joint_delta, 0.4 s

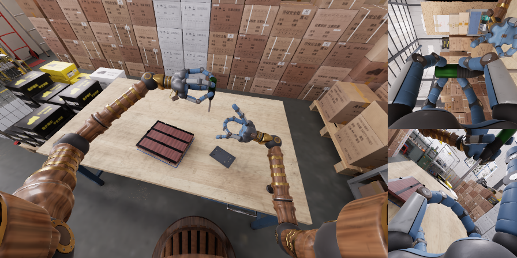R joints 87 17 -78 102 114 -73 12, 634 -163 258, 33 93 18, 94 -34 0, 0, tips 0 -7 162, 134 0 167, 0 8 162, -137 0 165. L joints 42 62 -74 98 137 -51 -21, 670 -77 467, -12 -99 -2, -70 10 -71, 43, tips 0 33 177, 32 1 177, -1 -30 177, -30 -1 177. Torso joints 354. Base. Head 0 50. Camera 114 0 834, 64 0 -77, 0 -100 0

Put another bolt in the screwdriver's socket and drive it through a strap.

R500495500498501501496500t500500500m501499499r498500499 L455537516526502542549485t497478488i466481478m519533478r531519481 T501 B500500500 E499501
